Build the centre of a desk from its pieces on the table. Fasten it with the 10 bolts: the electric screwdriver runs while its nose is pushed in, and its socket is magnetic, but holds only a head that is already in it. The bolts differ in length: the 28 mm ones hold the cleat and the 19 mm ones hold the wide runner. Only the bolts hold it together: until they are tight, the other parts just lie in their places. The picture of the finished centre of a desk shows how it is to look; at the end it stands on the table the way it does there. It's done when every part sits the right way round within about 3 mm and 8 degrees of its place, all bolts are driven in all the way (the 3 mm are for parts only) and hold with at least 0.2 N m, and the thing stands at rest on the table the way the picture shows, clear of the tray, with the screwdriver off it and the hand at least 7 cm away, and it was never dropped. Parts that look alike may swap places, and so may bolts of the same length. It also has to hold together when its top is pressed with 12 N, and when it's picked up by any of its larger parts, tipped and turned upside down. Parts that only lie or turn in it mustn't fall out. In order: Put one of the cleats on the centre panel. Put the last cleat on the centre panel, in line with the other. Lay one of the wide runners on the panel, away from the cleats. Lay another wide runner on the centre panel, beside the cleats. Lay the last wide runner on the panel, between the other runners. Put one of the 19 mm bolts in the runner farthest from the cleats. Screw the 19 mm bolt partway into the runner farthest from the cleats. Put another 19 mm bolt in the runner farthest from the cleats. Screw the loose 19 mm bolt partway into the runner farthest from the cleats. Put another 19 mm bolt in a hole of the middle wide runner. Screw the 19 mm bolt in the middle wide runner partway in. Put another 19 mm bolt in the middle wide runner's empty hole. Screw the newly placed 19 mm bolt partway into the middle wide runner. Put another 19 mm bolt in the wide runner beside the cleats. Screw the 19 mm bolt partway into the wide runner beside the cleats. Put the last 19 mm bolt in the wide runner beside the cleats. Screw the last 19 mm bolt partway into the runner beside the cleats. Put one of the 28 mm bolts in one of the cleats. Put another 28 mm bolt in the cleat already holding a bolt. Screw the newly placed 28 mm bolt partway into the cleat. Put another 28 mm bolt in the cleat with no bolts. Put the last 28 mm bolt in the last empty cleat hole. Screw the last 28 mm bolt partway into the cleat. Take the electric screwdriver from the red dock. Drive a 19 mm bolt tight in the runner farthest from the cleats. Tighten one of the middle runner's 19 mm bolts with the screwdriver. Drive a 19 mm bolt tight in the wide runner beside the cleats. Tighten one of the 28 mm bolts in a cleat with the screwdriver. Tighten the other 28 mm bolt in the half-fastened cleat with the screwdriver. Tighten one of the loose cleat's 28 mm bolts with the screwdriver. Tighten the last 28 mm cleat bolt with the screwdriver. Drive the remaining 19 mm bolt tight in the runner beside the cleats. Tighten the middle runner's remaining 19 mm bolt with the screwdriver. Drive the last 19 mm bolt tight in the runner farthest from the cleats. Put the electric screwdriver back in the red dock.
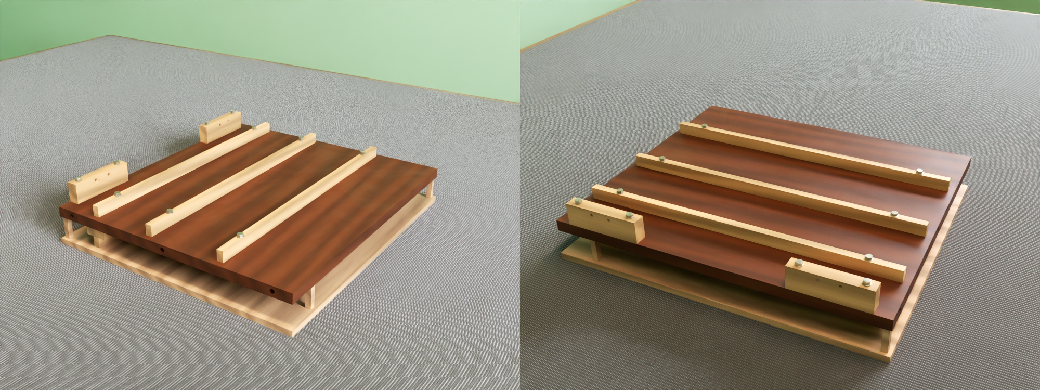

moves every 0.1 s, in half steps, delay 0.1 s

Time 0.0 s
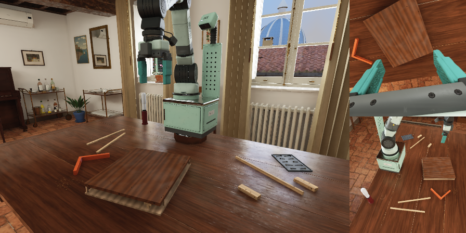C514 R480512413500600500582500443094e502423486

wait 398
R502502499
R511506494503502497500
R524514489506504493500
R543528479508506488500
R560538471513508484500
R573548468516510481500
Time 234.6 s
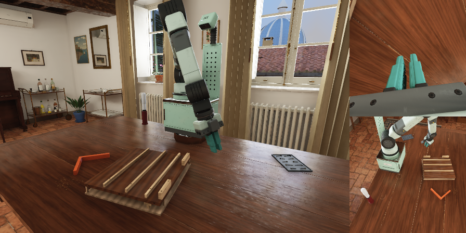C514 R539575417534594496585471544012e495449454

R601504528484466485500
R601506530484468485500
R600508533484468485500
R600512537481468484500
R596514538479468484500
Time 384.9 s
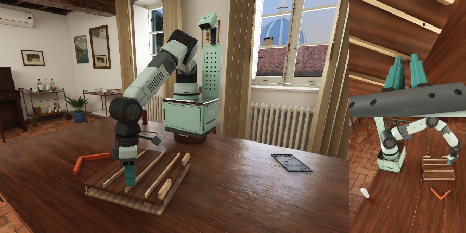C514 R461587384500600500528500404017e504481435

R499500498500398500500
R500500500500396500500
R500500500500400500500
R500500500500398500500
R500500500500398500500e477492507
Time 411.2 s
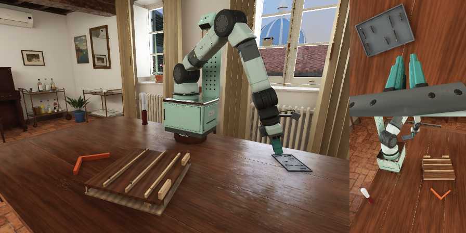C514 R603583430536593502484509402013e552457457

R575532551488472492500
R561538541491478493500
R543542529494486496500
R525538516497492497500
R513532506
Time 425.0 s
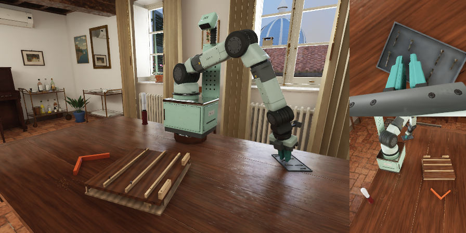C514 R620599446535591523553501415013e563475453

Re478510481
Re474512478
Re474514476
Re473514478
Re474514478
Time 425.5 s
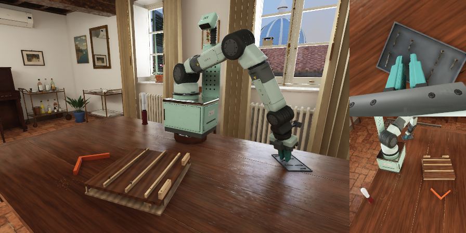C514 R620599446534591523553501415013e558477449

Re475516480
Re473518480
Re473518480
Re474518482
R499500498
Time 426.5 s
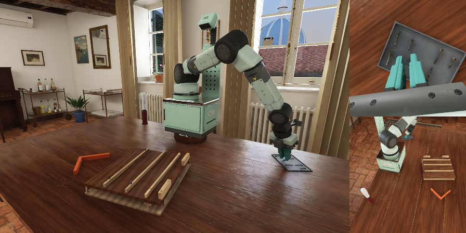C514 R620597446532592521553501415013e552479445

R497492497477498536500
R494496496471500543500
R495498498467500549500
R494498496465500550500
R496496495467500549500
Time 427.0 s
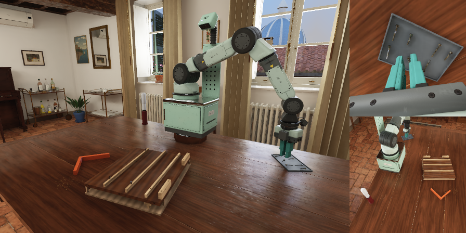C514 R619595445499600500553501415013e575471466

R496496495467500549500
R495496498467500549500
R495496498469500548500
R497500497471500543500
R495504498476500537500e527578531
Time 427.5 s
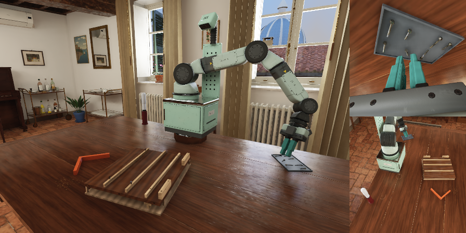C514 R618593444456585473552500415013e594484488

R495506498484500525500
R495510498490500514500e504540500
R497510497494498507500
R497508497
R500504500500500500500
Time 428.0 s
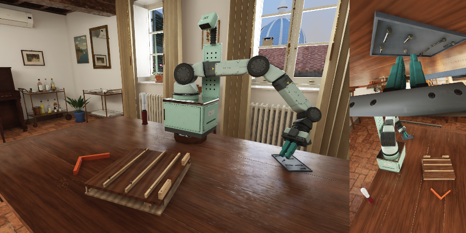C514 R617595444439570462553499415013e598498491

hold
R500500500
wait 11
R500502500
R500504500
R500504500
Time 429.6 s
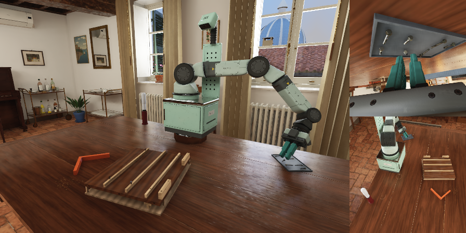C514 R617596443439570462553499415013e598499491

R500504500
R498504501
R498504501
R500504500
hold
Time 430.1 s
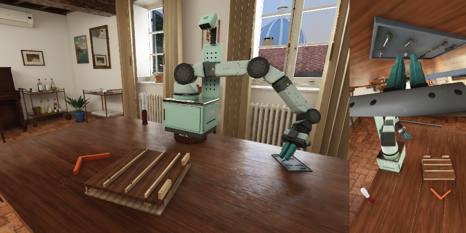C514 R616597444439570462553500415013e598500491

R500504500
R500504500
R501504502
R501504502
hold
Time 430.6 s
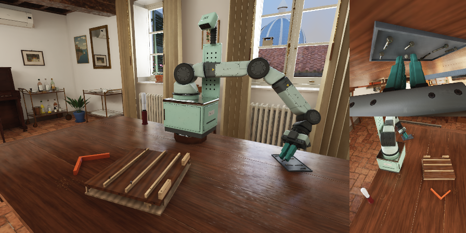C514 R616598444439570462553499415013e599501491

R500504500
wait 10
R498504501500500500497
hold
hold
R498504501500500500497
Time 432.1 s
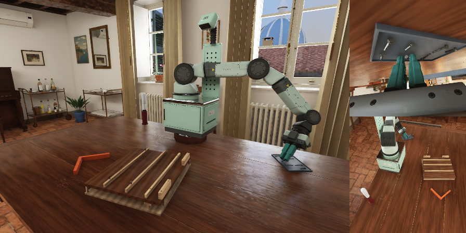C514 R617598444439570462553500415010e599501492

hold
R498504501500500500497
hold
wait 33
R499502498
R500496500
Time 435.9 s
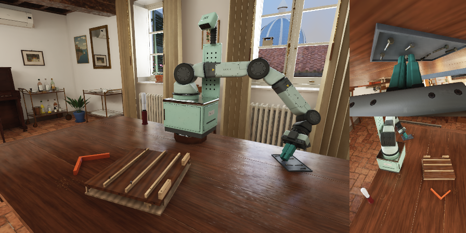C514 R617598444439569462553499415006e599501492

R495486498502500499500
R487474494505496502500
R472466489512492504500
R456460485520488507500
R436458477528482511500
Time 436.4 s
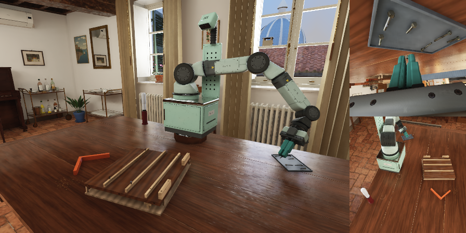C514 R612592442439571464556506418006e597494490

R423464472533478513500
R411464469537474514500
R408466471539472513500
R409470475538472511500
R403470477540472510500
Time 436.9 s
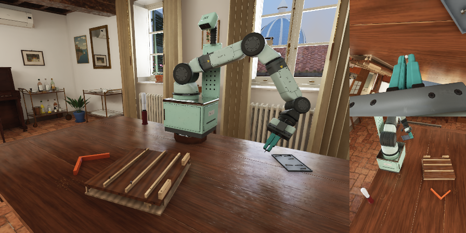C514 R589582435439574473571537440006e587475479

R403470481540472510500
R404474483540472510500
R403476488541470508500
R404480489541470506500
R405482491541470506500
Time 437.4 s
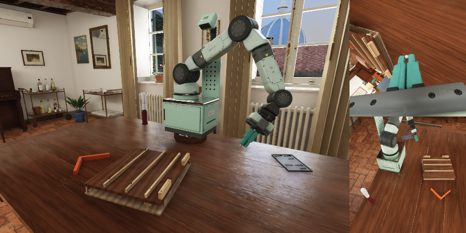C514 R563575431439578485579559481006e569460467

R399484493541468506500
R399488498542468503500
R399492500543468501500
R398494502543466501500
R400496506542466499500
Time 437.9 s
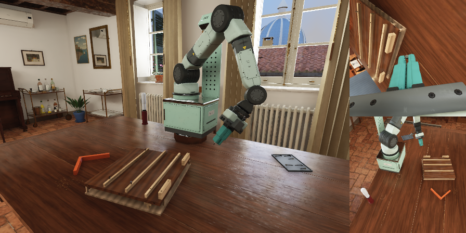C514 R535572430439580498576559529006e549452459

R397500509544464498500
R397504511545464496500
R400506512545464496500
R403508515543464494500
R408510518542466493500
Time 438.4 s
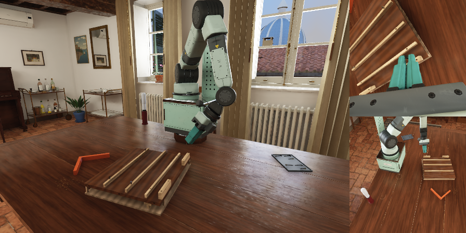C514 R507573433441580511560534573006e529449453

R413510518540468491500
R421512517535470491500
R439520515527476492500e446516486
R457526512519482495500
R473532508512490498500
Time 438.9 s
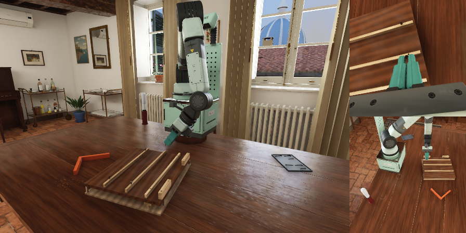C514 R487577439444580521539503592006e511451450

R488530502506494500500
R496524500502498499500
R500516500
R501510502
R502506499
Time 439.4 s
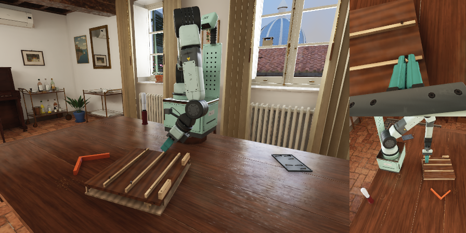C514 R485583439444579522536499593006e508457446

R500504500
R500502500
R500502500
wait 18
R500502500
R500504500
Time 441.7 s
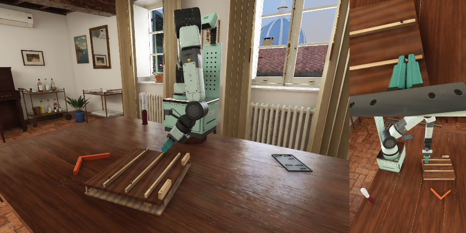C514 R485584439444579522536499593006e509458445

R500504500
R500504500
R500506500
R500506500
R500504500
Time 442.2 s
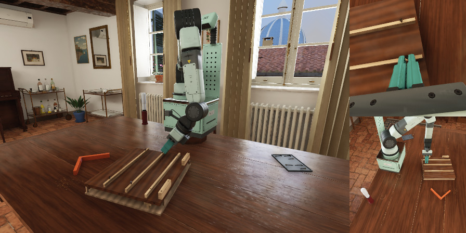C514 R485585439444579522536499593006e509459444

R499504498
R499504498
R500504500
R500504500
R500504500
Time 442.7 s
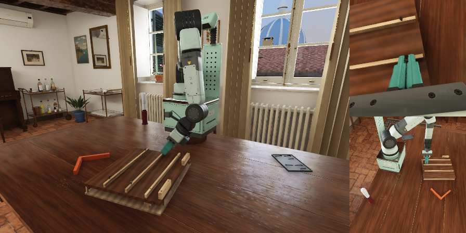C514 R485587439444579522536499593006e509460444

hold
R500502500
hold
hold
Re518498502
hold
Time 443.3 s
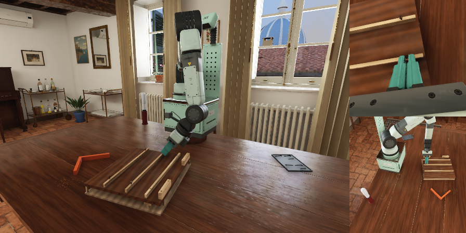C514 R485587439444579522536499593006e509461443

hold
hold
R500502500
R500504500
hold
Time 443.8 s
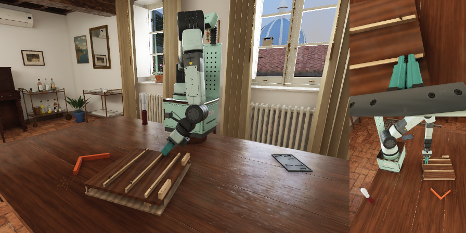C514 R485587439444579522536499593006e511461443

R500502500
R500502500
R500504500
hold
R501504502
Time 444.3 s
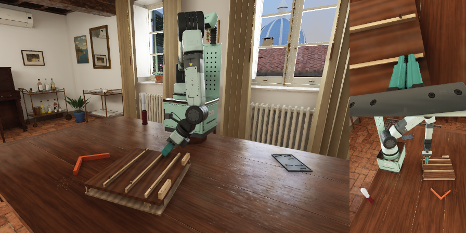C514 R485588439443579522536499593006e512462443

hold
R500502500
hold
hold
hold
hold
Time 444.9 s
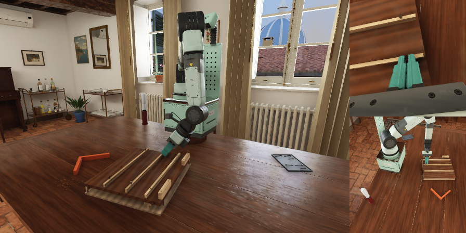C514 R485588439443579522536499593006e512462443

hold
Re517500500
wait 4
R501502497
hold
R499502498
hold
hold
R498500501
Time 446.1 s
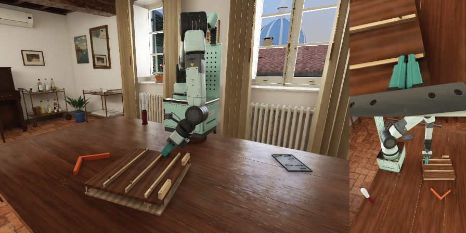C514 R484588439443579523536499593006e514462443

hold
R499502503
R501502504
hold
hold
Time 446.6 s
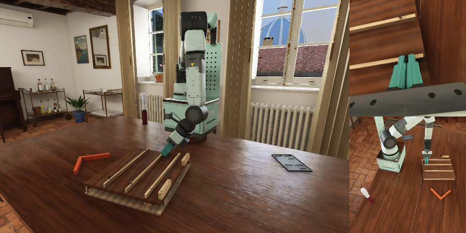C514 R484588439443579522536500593006e514462443

R503502501
hold
hold
R500502500
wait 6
Re520502501
hold
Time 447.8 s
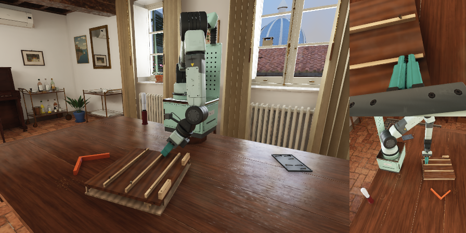C514 R484588439443579522536499593006e514462443

R500502500500500500509
hold
hold
hold
hold
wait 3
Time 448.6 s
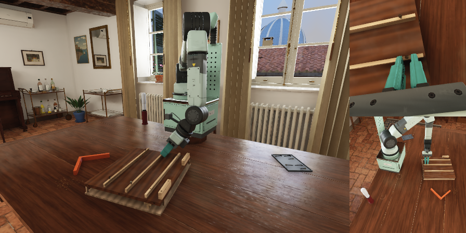C514 R484589439443579522536499593015e516462443

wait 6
R500500500500500500505
R500498500499500498500
R500496500499500496500
R500494500496500489497
R500494500491500478500
R502494499489500472500
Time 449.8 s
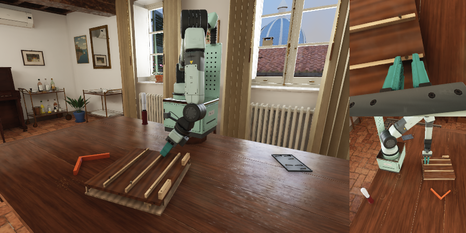C514 R484588439449583520536499593017e514460444

R502496499489500470500
R498496501488500468500
R496496501488500468500
R496498501488500468500
R494500502487500466500
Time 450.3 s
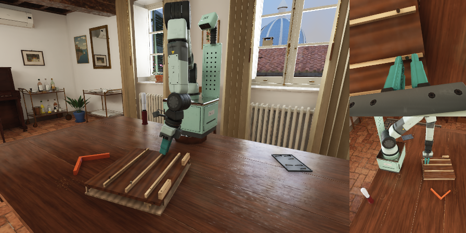C514 R484587439475596510536500593017e500451451

R494498502488502468500
R494498502489502472500
R494500502492500479500
R498502501496500489500
R500504500498500494500
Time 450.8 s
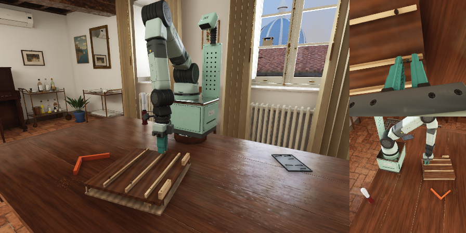C514 R483586440498600500536500593017e479449460

hold
R500502500500494500500
R500500500500484500500
R500500500500484500500
hold
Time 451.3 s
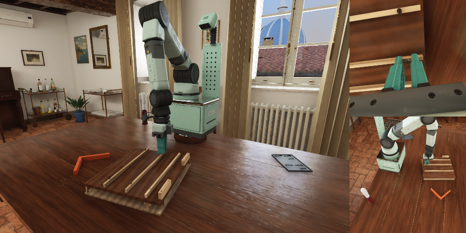C514 R483587440500600500529500596017e476449461

hold
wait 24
R500500500500500500483
hold
hold
hold
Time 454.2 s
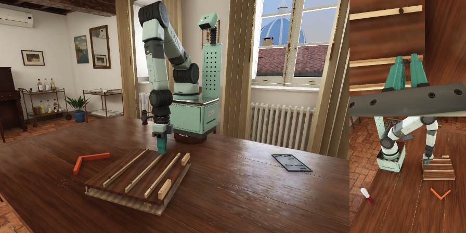C514 R483587440500600500528500596008e476449461

hold
hold
R500502500
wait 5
R500502500500504500500
R500502500500536500500
R500502500500570500500
R500502500500590500500
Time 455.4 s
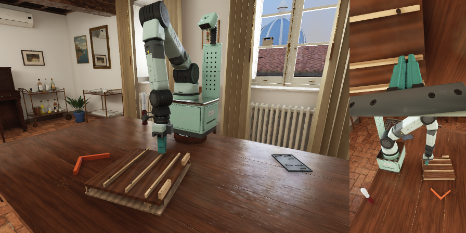C514 R483587440500600500538500593006e477449461

R500502500500594500500
R500502500500592500500
R500502500501592502500
R500502500503594501500
R500502500500596500500
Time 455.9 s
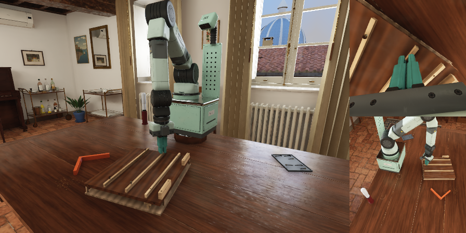C514 R483587440499600500594501533006e484448458

R498502501500594500500
R500500500500592500500
R501502502500594500500
R501502502500592500500
R501502502500594500500
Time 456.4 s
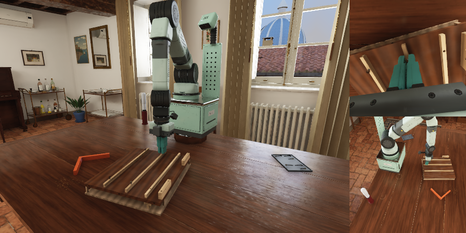C514 R483587440500600500586500448006e487448457

R501502502502594499500
R501502502502594499500
R501502502500594500500
R501502502500592500500
R501502502502592499500
